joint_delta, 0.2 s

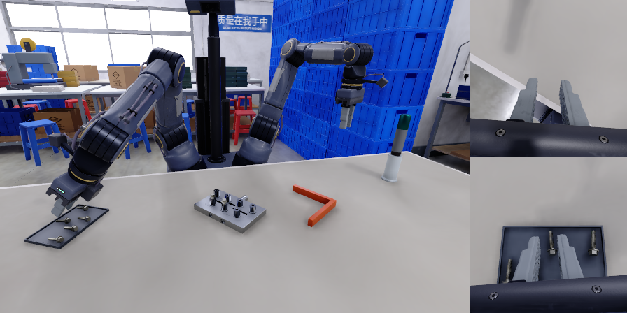R joints -25 46 -56 80 -24 68 104, 479 -445 51, -24 -60 -76, -93 37 0, 20. L joints -24 -6 -37 93 -23 87 17, 332 401 172, 1 0 -100, 50 -86 1, 25. Torso joints 309. Base. Camera 1046 -164 369, -91 22 -36, 23 97 0

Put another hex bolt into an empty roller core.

R500503501507500492503503 B500500500
